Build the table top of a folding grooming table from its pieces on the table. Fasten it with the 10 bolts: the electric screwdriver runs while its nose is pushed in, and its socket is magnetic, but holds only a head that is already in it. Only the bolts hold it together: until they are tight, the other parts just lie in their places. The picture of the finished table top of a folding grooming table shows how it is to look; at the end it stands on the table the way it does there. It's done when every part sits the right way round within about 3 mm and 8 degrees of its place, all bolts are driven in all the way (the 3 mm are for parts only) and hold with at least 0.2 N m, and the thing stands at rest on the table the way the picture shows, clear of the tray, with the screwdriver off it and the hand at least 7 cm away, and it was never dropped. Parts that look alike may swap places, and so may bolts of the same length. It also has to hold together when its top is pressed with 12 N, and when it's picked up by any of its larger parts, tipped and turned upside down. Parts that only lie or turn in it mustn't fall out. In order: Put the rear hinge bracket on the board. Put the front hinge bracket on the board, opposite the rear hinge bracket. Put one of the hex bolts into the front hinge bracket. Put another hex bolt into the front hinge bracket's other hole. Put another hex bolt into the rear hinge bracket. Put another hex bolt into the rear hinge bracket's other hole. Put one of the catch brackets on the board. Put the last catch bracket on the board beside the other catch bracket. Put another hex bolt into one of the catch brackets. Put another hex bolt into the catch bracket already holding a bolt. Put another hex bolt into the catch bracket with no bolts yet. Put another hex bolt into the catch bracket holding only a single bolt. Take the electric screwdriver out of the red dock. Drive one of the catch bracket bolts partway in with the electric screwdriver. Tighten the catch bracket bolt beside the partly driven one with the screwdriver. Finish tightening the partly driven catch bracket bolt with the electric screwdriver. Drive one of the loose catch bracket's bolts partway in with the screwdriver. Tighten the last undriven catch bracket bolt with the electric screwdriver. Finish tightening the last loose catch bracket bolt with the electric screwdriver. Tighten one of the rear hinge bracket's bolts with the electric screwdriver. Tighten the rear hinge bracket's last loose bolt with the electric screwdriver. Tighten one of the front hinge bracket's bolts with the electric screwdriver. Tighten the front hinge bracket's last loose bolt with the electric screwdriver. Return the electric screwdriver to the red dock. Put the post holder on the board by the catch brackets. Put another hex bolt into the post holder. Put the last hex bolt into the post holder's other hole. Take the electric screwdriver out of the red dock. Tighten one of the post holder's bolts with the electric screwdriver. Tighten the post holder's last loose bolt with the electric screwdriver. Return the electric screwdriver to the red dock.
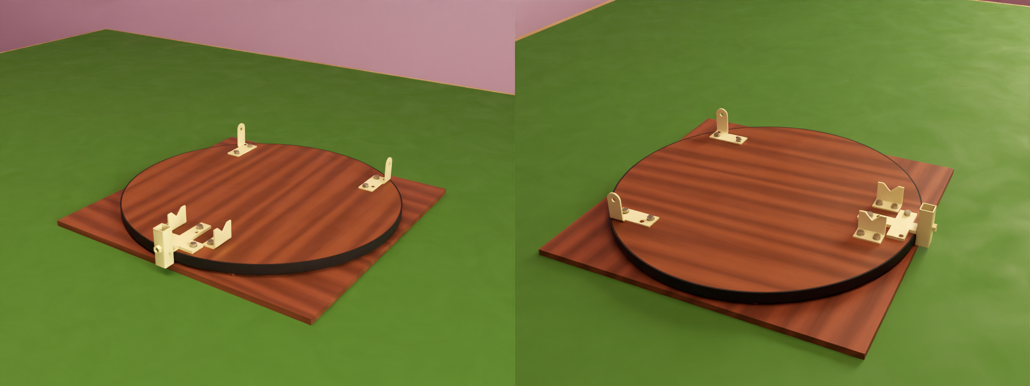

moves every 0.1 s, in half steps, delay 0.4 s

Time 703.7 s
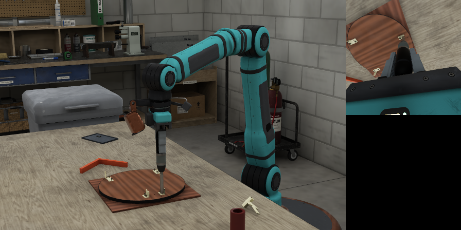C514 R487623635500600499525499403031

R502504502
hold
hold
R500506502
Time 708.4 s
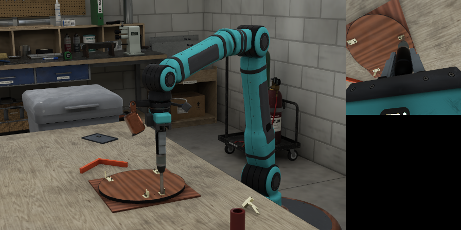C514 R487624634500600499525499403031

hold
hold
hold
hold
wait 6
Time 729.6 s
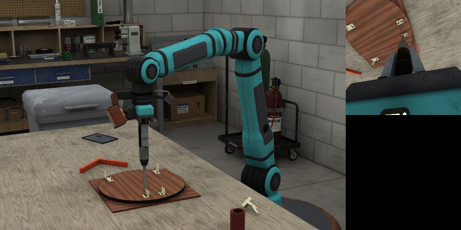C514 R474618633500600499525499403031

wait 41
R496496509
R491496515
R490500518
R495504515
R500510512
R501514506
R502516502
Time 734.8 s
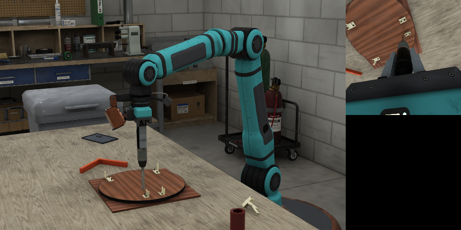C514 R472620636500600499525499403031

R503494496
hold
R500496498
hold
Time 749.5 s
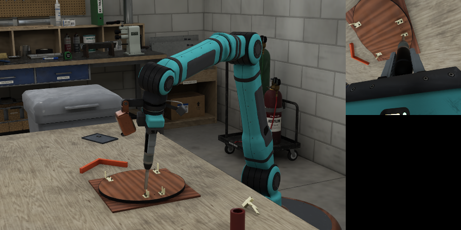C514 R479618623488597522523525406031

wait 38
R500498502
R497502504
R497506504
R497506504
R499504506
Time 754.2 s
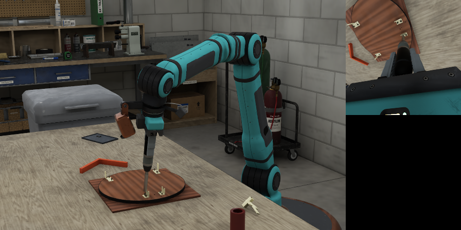C514 R478620623488597522523524406031

R501502504
R502500502
R500500502
hold
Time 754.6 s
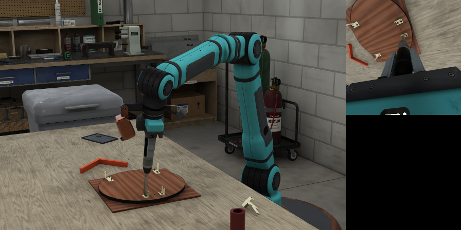C514 R478622623488597522523524406031

hold
hold
hold
hold
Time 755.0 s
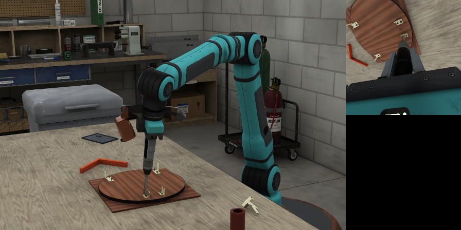C514 R478623624488597522523525406031

hold
hold
hold
hold
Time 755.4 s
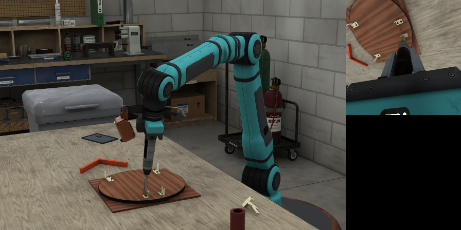C514 R478623624488597522523524406031

R502496502
R499496506498500500500
R495494515491500496500
R489490524484500491500
R485490532478500489500
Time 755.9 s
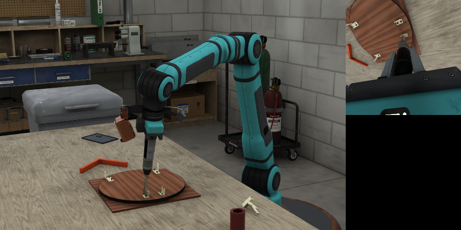C514 R478623624488597522523524406031

R483490533476500489500
R485492534476500489500
R488494530480500490500
R494494521487500493500
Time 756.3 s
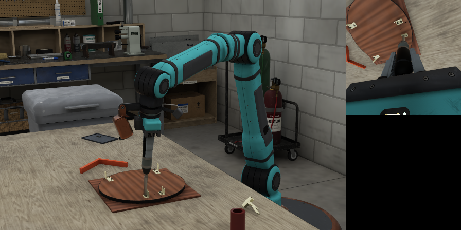C514 R477623626490598517524519405031

hold
hold
hold
R500496502
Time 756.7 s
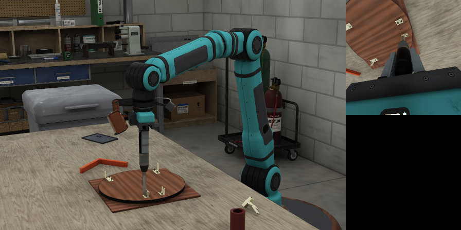C514 R474622631498600502525502403031

hold
hold
hold
R502494502500496500500
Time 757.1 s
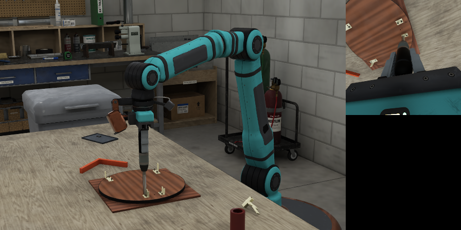C514 R474622632499600500525500403031

R502496502500490500500
R502496500500482500500
R502496500500470500500
R502496500500464500500
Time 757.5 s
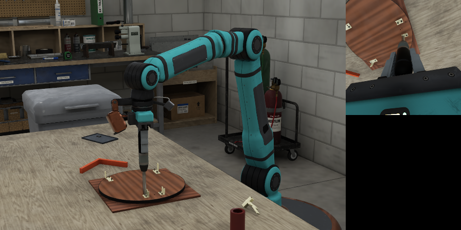C514 R474622632499600500525500403031

R502496502498462500500
R501496504498470500500
R499496504
R500496502498500500500
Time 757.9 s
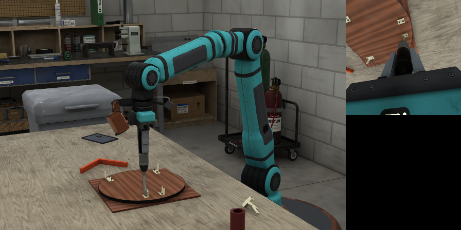C514 R474622632499600500538500408031

R500496500500516500500
R500496500500528500500
R502496500500538500500
R502496502498538500500
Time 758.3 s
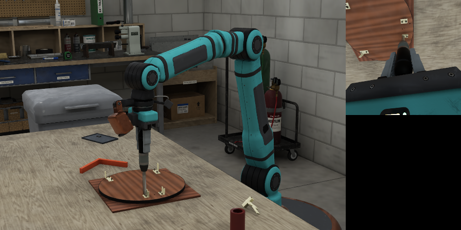C514 R474622632499600499553500415031

R502496502498530502500
R500496502498520500500
R500496502
hold
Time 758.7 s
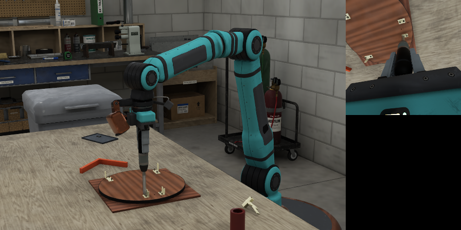C514 R473622632500600500539500408031

hold
hold
hold
hold
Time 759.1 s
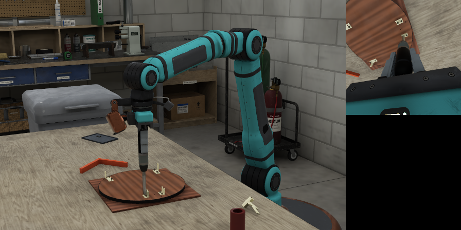C514 R473622632500600500524500403031

hold
hold
hold
hold
R500494502
R500496502
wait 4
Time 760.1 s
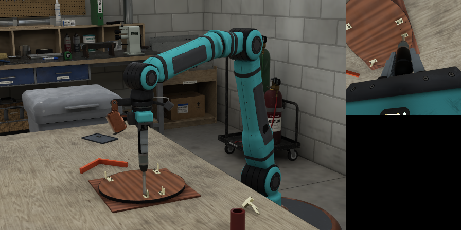C514 R473622632500600500525500403031

hold
R501498504
hold
R499498504
R498498502
R498498500
R502498500
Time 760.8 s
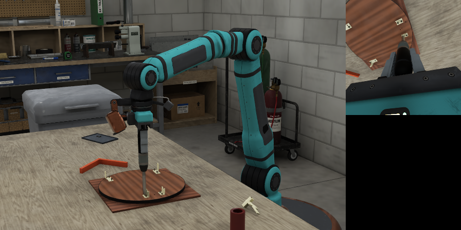C514 R473622632500600500525500403031

R504498501
R505498503
R505498505
hold
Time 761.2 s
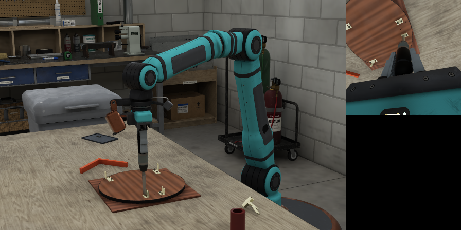C514 R473622632500600500525500403031

R501500504
R500502502
R498504500
R500506500
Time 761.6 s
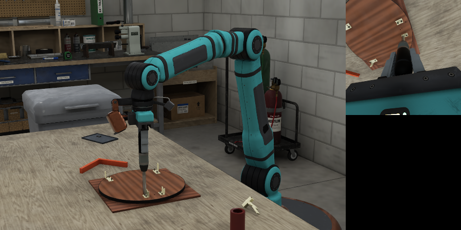C514 R474622632499600499525500403031

R500506500
R502506502
hold
hold
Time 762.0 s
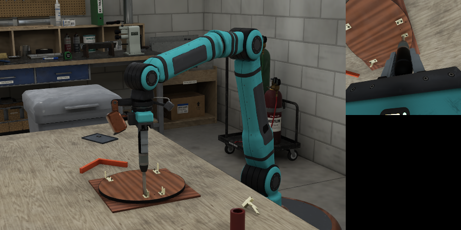C514 R473623632500600500525500403031

hold
hold
hold
hold
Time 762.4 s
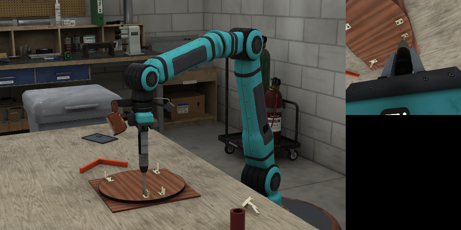C514 R474623632499600500525500403031

hold
hold
hold
R500502502
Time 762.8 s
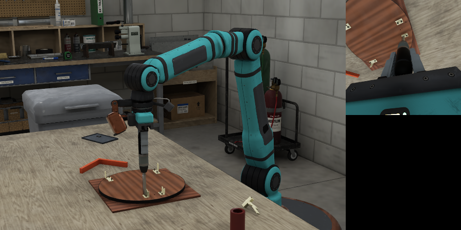C514 R473623632499600500525500403031

R500496502
R500494502
R500494502
hold
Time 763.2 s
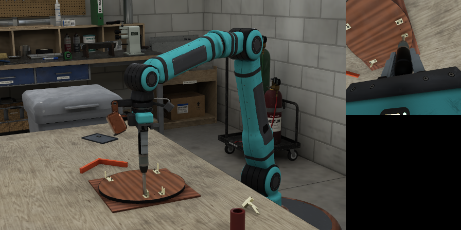C514 R473623632499600500525500403031

hold
hold
hold
hold
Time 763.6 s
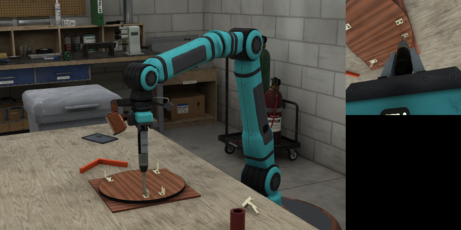C514 R473623632500600500525500403031

hold
hold
hold
hold
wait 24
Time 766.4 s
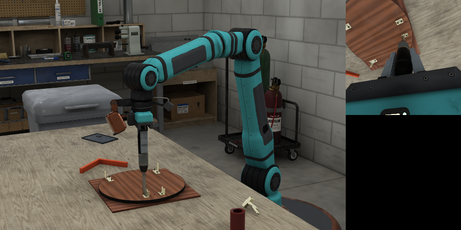C514 R473623632500600500525500403031

hold
hold
hold
hold
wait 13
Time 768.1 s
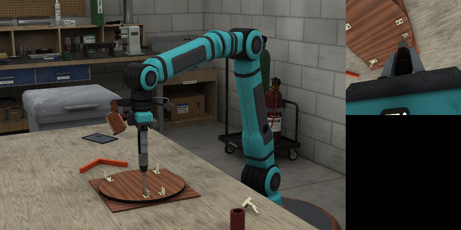C514 R473623632500600500525500403031

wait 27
R502488502
R502474502
R505458497
R508452489
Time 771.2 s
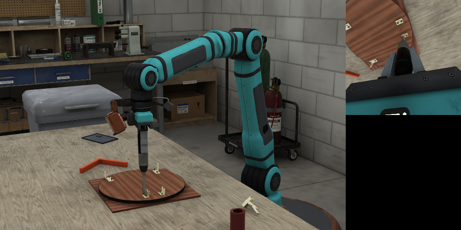C514 R473623632500600500525500403031

R511466484
R509492485
R506508491
R503508496
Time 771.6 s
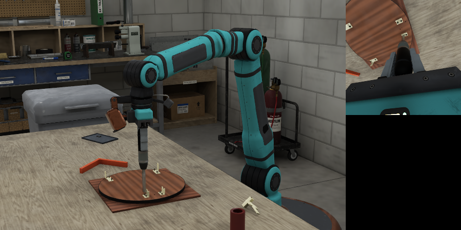C514 R473620632500600499525499403031

hold
hold
hold
hold
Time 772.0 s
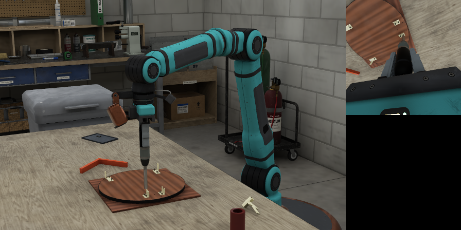C514 R475617629500600499525500403031

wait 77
R501498504
R499502504
R499504504
R500506502
R500506502
R500506502
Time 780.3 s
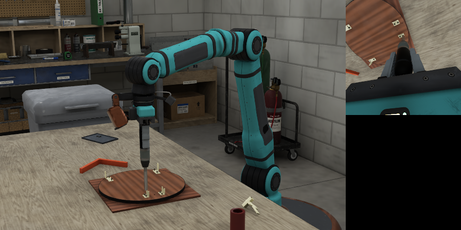C514 R475617629500600499525499403031

R500504502
R502504502
R502504502
R502502502
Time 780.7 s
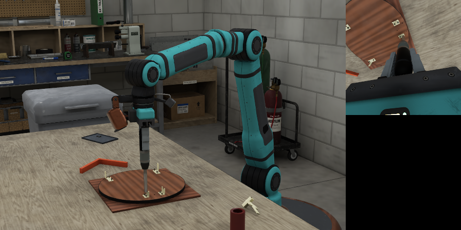C514 R475619629500600499525499403031

R502500502
R502500502
hold
hold
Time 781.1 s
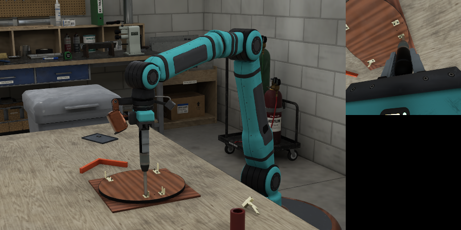C514 R475621629500600499525499403031

hold
hold
hold
hold
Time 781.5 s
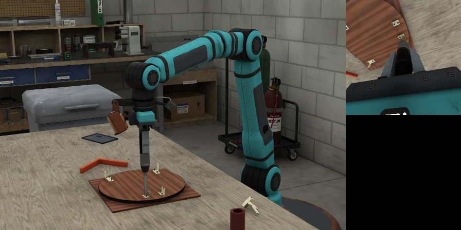C514 R475622629500600499525500403031

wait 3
R502498502500496502500
R502498502500490500500
R502498502500480500500
R502498502498470500500
R501498504498462500500
R501498504498462500500
R501498504500470500500
